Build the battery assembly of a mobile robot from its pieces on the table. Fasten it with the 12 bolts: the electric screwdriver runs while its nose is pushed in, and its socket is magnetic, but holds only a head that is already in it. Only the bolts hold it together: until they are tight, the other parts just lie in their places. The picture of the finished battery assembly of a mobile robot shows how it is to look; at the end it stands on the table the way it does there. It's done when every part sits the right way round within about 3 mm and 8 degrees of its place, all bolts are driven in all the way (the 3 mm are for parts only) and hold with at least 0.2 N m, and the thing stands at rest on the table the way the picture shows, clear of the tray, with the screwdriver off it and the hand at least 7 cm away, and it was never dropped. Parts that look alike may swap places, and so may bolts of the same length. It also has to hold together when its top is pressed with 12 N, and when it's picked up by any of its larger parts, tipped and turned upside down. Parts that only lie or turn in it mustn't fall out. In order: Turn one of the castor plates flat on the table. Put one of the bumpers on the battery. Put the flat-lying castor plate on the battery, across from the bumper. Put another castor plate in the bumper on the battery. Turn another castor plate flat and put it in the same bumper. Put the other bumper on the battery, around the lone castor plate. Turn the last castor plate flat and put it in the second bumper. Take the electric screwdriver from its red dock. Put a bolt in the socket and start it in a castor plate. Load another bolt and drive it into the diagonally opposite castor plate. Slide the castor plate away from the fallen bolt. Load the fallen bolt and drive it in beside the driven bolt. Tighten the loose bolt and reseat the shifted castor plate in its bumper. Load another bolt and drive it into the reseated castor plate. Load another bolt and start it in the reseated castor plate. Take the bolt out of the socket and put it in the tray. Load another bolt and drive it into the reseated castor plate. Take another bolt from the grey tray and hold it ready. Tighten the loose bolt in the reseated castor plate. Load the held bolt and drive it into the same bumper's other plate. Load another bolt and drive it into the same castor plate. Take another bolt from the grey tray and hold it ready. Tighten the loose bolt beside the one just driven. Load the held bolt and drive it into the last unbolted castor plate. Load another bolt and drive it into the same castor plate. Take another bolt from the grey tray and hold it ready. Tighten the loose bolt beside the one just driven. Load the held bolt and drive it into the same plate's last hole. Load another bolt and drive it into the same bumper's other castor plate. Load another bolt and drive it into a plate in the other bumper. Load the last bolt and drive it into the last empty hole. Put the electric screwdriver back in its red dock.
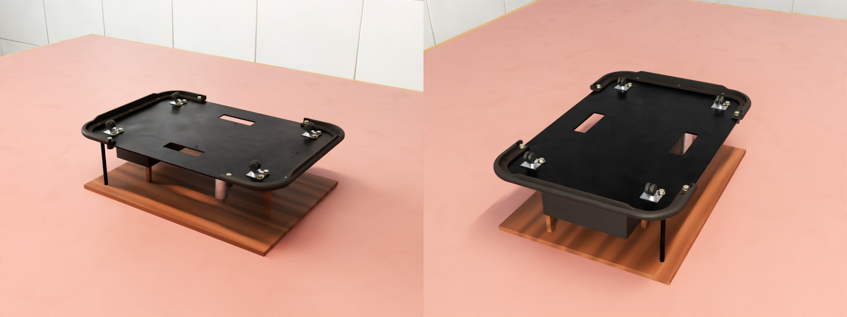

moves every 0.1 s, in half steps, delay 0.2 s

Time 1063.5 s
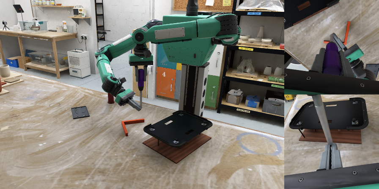C522 R499632521577546455450500414002e435587634 L499592521500600500402500482028e591525511

L500496503500520500500
L499496502
L501498498500496500500
L504498498499490502500
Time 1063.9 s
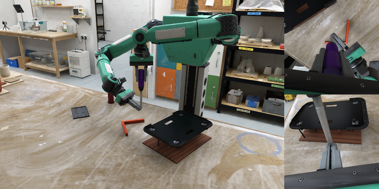C522 R499631521577546455450500414001e435587634 L499593521500600500400500492028e591526511

L506498502
L505498504
hold
hold
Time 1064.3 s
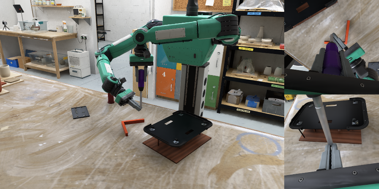C522 R499632521577546455450500414002e435587634 L499593521500600500401500488028e591526511

hold
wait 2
R503496502498500499500
hold
hold
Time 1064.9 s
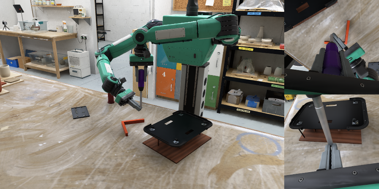C522 R499632521577546455450500414002e435587634 L499593521500600500401500488028e591526511

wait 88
R503498500500500500515
R503498500500500500509
hold
hold
